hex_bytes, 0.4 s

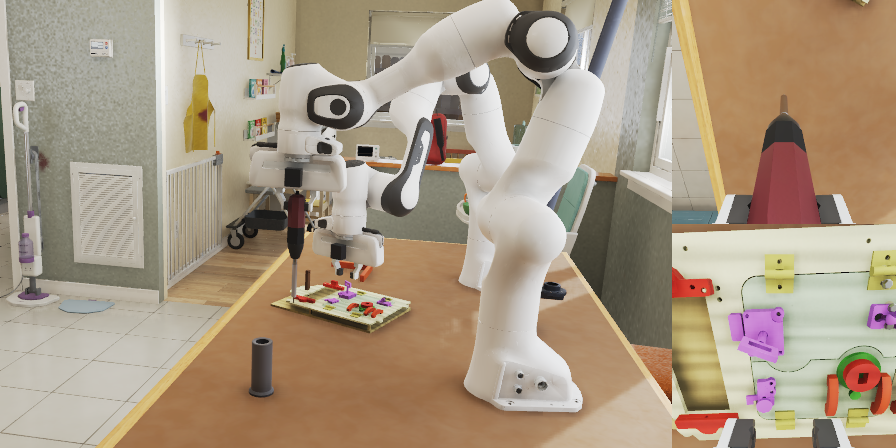R 48 489 1646, 1 100 0, 81 -1 -58, 33. L -70 262 1363, -1 100 0, 99 1 -16, 34. Camera 590, 1 22 98, 100 -4 0

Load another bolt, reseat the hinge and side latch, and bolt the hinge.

70174E89680C80080E96B7FC7FF8008008007FFFFF
